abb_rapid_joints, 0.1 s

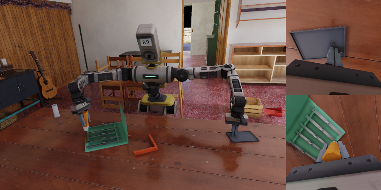R joints 98 44 -92 67 -77 87 119, 563 -284 908, 8 19 -98, 99 -11 6, 33. L joints 5 97 -26 92 -83 69 -5, 334 546 775, 0 0 -100, -6 -100 0, 2. Torso joints 300. Base. Camera 1347 304 1417, -89 -27 -37, -26 96 -6
T_ROB_R: MoveAbsJ [98.1,44.5,-92.3,67.1,-77.5,87.0,118.5], vmax, fine, tool0;
T_ROB_R: g_MoveTo 32.5;
T_ROB_L: MoveAbsJ [4.7,97.3,-25.7,91.5,-82.8,69.2,-5.2], vmax, fine, tool0;
T_ROB_L: g_MoveTo 1.7;
Set_torso [299.5];
Set_base [0.0,0.0,0.0];

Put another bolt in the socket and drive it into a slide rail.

T_ROB_R: MoveAbsJ [100.1,45.3,-95.0,78.1,-84.7,84.7,127.7], vmax, fine, tool0;
T_ROB_R: g_MoveTo 22.6;
T_ROB_L: MoveAbsJ [4.7,97.4,-25.7,91.5,-82.7,69.1,-5.2], vmax, fine, tool0;
T_ROB_L: g_MoveTo 0.0;
